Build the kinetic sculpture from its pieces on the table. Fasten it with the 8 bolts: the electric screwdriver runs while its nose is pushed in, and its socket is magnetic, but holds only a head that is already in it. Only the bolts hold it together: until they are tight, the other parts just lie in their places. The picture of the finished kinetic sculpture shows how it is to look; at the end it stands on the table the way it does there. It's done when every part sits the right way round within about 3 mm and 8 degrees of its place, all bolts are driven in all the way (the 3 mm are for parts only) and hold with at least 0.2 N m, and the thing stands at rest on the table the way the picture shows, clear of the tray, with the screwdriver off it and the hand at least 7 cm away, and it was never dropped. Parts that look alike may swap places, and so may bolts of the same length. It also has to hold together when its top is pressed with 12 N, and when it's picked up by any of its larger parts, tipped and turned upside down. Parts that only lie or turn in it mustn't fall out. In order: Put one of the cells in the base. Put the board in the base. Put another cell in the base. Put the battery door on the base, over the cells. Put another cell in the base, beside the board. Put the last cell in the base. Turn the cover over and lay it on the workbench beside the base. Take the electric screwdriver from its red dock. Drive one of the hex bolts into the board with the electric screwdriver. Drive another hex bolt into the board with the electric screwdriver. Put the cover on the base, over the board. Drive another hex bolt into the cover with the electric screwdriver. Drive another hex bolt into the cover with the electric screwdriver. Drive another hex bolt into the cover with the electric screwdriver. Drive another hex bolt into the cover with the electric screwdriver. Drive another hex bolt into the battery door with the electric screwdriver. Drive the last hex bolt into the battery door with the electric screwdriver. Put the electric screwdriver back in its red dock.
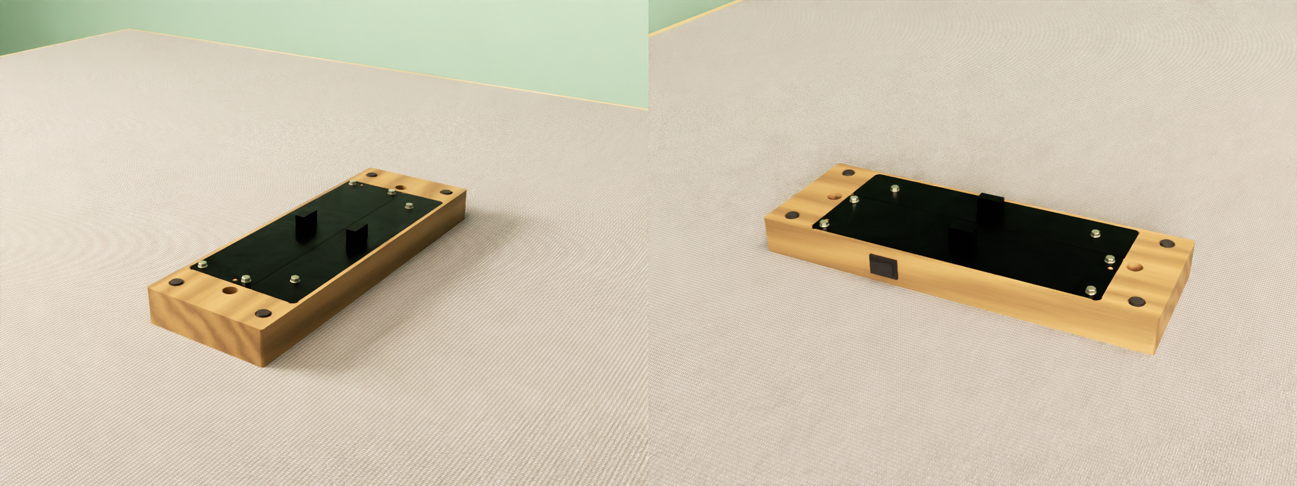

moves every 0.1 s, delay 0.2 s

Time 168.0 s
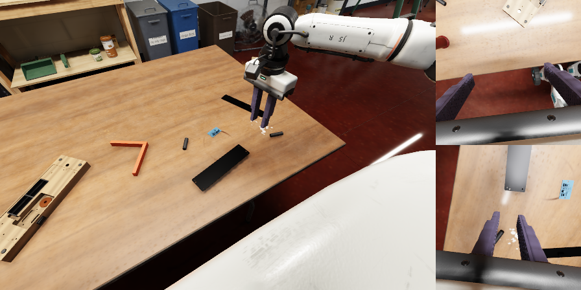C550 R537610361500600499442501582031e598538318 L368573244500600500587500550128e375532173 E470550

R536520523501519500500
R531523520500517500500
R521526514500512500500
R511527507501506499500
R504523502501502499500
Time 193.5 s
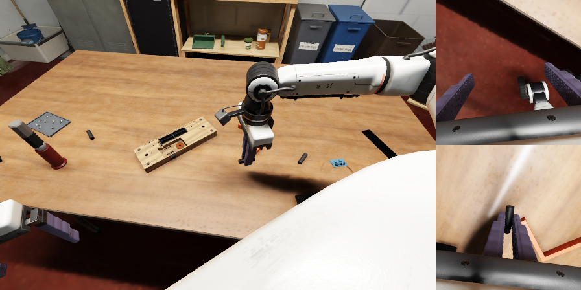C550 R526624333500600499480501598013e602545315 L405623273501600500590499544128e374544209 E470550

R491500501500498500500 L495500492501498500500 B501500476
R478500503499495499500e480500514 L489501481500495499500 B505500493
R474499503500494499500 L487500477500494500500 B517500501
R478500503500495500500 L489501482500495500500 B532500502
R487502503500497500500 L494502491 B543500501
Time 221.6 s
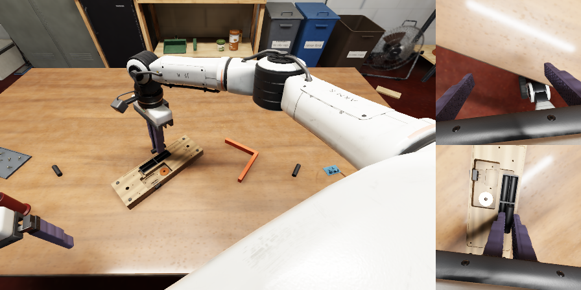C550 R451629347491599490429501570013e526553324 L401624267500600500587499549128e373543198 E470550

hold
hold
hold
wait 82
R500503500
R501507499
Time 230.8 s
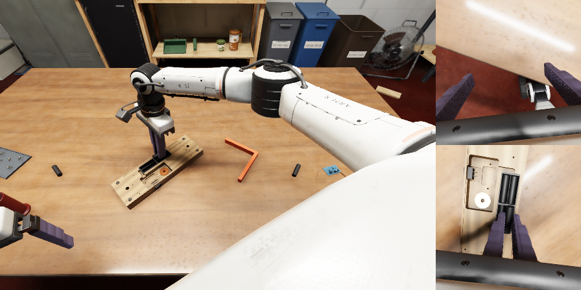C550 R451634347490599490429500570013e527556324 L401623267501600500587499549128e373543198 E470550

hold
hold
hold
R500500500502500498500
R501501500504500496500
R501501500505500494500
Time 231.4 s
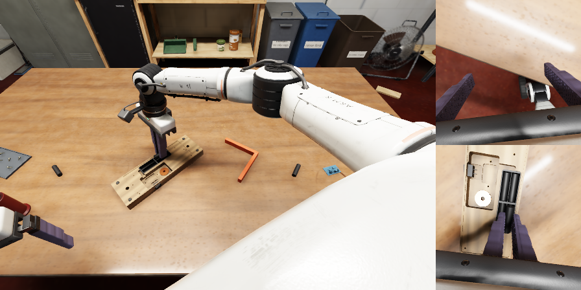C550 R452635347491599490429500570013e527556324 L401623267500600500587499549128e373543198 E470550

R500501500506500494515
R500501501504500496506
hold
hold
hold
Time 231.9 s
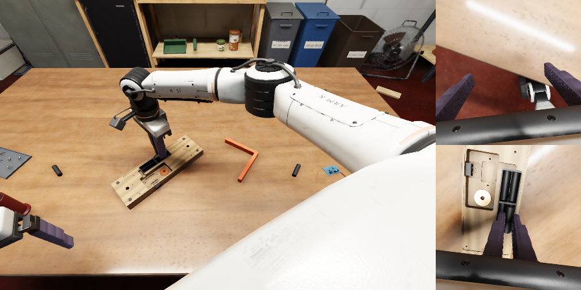C550 R452635347499600499429500570013e523554323 L401623267500600500587499549128e373543198 E470550

R500500499
hold
hold
hold
hold
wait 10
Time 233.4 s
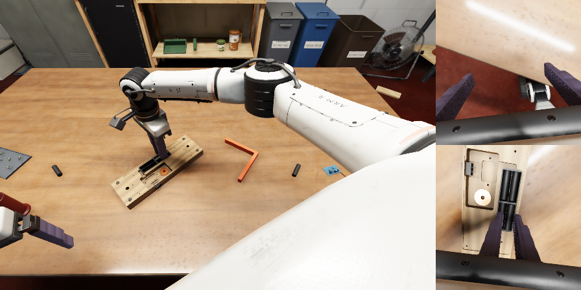C550 R452635347499600498429500570019e523554323 L401623267500600500587499549128e373543198 E470550

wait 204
R500497500
R499490499
R503481499500502500495
R512474499500505500500
R525474498500510500500
R540483497500515500505
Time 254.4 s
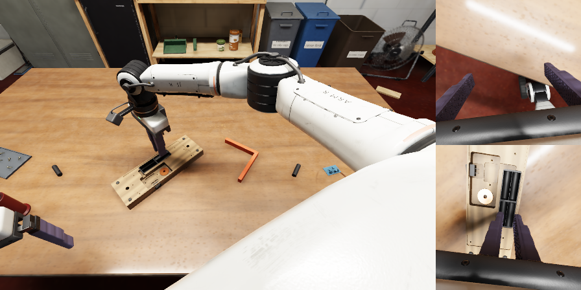C550 R454628347499600499431500573019e527551325 L401624267501600500587499549128e373543198 E470550

R549493496499518499500
R552498496499520499500
R551499496499520499500
R553499496499520499500
R554499496499520499500e552495497
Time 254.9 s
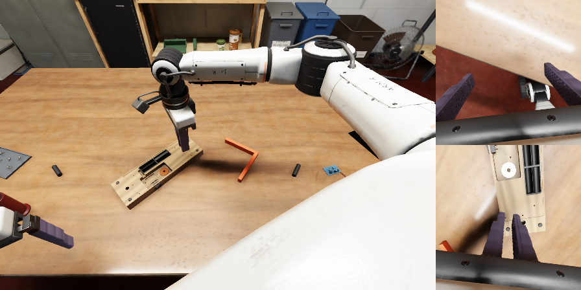C550 R479622345499600500459499591014e554548331 L401623267501600500587499549128e373543198 E470550

R554500495499520499500
R553500495499521499500
R553500497499521499500
R552499498499520500500
R552499496499520500500
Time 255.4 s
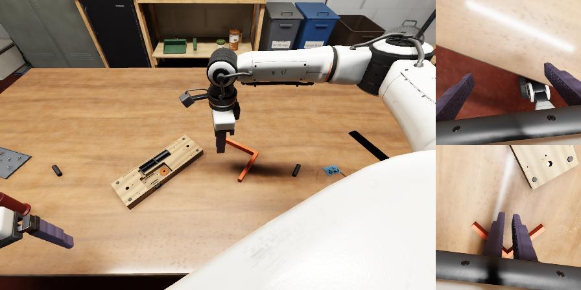C550 R508622343499600500496500600014e582546326 L401623267501600500587499549128e373543198 E470550

R553499495499520499500
R553500496499520499500
R552500497499520499500
R551500497500520499500
R551500496500520499500
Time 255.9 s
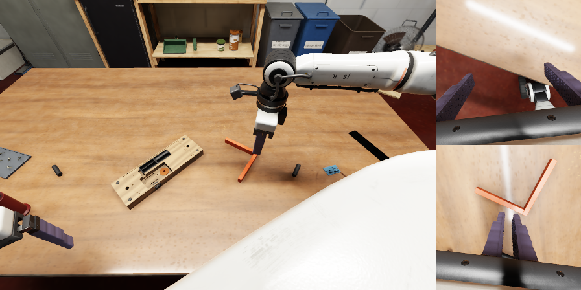C550 R536621340499600500534501594014e606543312 L401623267501600500587499549128e372543198 E470550

R551503496499520499500
R552504496499520500500
R553504496500520500500
R554503496500520499500
R553502496500520499500e517493464
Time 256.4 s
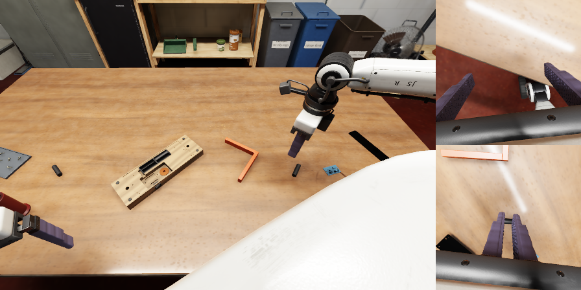C550 R565623338499600500566501575014e622538292 L401623267501600500587499549128e372543198 E470550

R551502496500520500500
R548502495500519500500
R541505496499517499500
R531513497499513499500e504499488
R519519498500508500500
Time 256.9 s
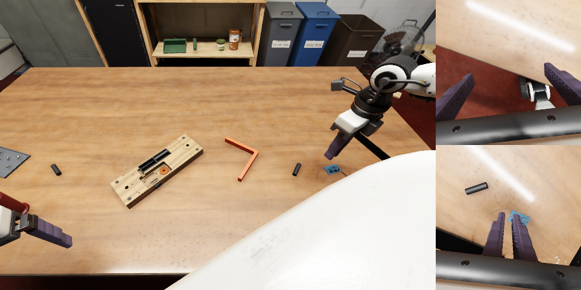C550 R591623336499600500589501546014e629532275 L401622267500600500587499549128e372543198 E470550

R509518499
R503514499
R500506500500500499500
hold
hold
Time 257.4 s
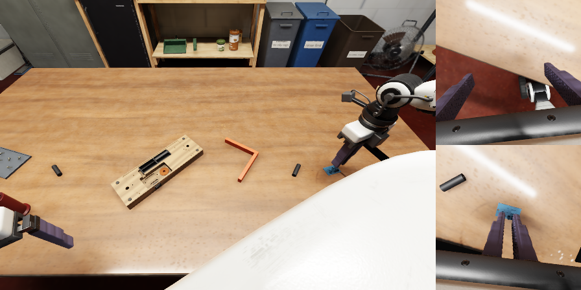C550 R596632335499600500592501540014e629534275 L401623267501600500587499549128e373543198 E470550

hold
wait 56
R500503500
R501508500
R502512500
R502515501
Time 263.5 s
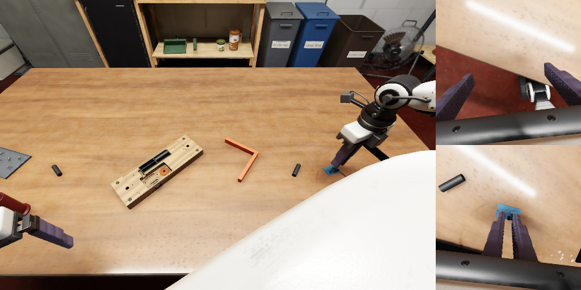C550 R596633335499600500592501540014e629534275 L401623267501600500587499549128e373543198 E470550

R501514501
R501509501
R501505500
hold
hold
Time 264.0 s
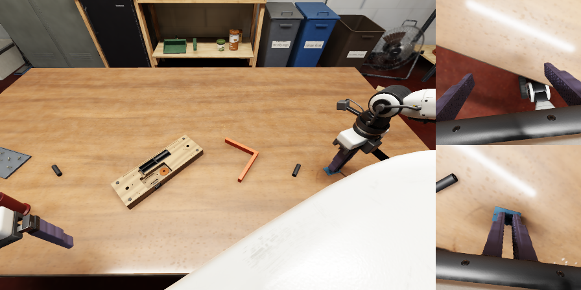C550 R597639335499600500592501540014e628534278 L401623267500600500587499549128e373543198 E470550

R500500500500500500486
hold
hold
hold
hold
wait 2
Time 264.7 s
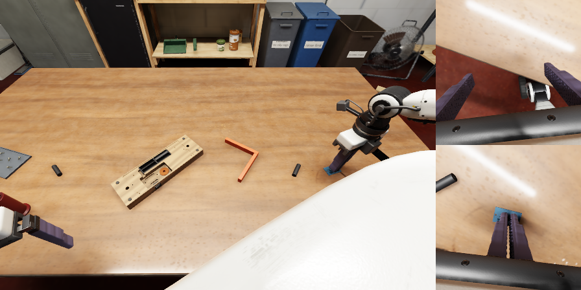C550 R597639335499600500592501540005e628534278 L401623267501600500587499549128e373543198 E470550

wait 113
R500497500
R500491500
R498481500
R493469500500497500500
R484465499500491500500
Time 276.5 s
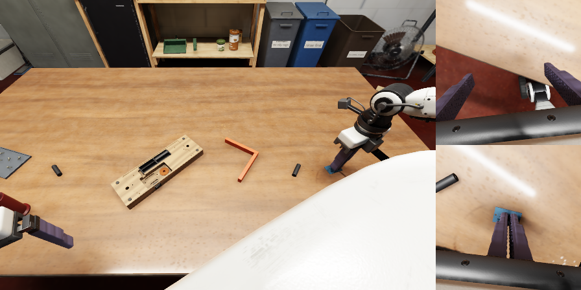C550 R597635335499600500592501540005e629534276 L401623267500600500587499549128e372543198 E470550

R469475498500479500500e499504504
R457487497499469500500
R450494495499465500500
R449497494500465500500
R451497496500465501500
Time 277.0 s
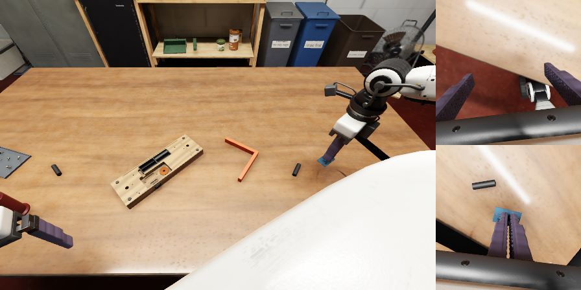C550 R579623334500600499567500574005e627534280 L401623267500600500587499549128e372543198 E470550

R451497497499465501500
R449498497499464500500
R448498497500464500500e475509539
R448498497500465501500
R448498497500465501500
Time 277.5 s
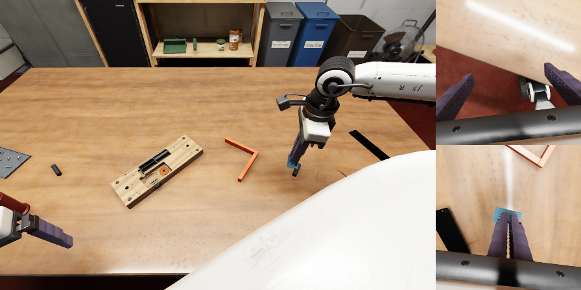C550 R552622332501600499506501600005e617540300 L401623267500600500587499549128e373543198 E470550

R449499497500465501500e464507536
R449499497500465501500
R451499498501465500500
R451501498500465500500
R449501499500465501500
